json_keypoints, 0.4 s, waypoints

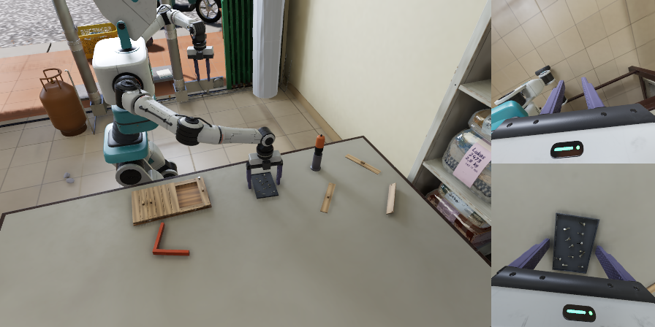R 526 -468 772, 0 0 -100, 99 -11 0, 118. L 400 171 992, 1 0 -100, 95 -30 1, 43. Base. Camera 185 -1394 1761, 20 72 -66, 96 -28 -2
{"right": {"points": [525.5, -468.6, 892.1, 457.2, -460.7, 772.0, 594.1, -475.6, 772.1]}, "left": {"points": [398.6, 171.2, 1112.4, 429.7, 161.7, 992.6, 369.4, 180.8, 992.2]}, "base": [0.0, 0.0, 0.000]}

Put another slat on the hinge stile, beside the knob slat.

{"right": {"points": [521.3, -463.4, 956.1, 453.0, -455.6, 836.1, 589.9, -470.4, 836.2]}, "left": {"points": [398.7, 171.2, 1112.6, 429.7, 161.6, 992.8, 369.4, 180.7, 992.3]}}
